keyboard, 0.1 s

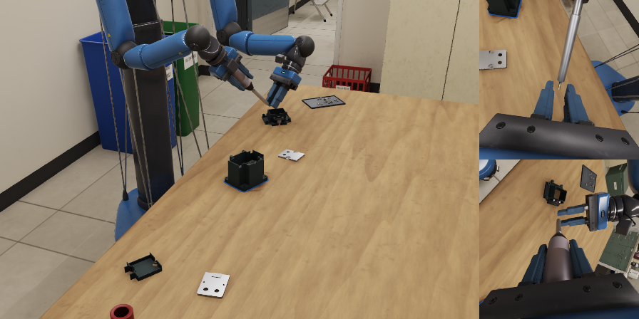R 7 523 1552, 61 72 35, 57 -69 44, 36. L 101 628 1631, -50 76 -41, -62 1 78, 22. Base. Camera 737, -1 46 89, 100 2 0

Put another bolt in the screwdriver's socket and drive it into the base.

R> a1 r4 s9 k1 j1 x9 L> d3 r4 w4 e1 l1 z40
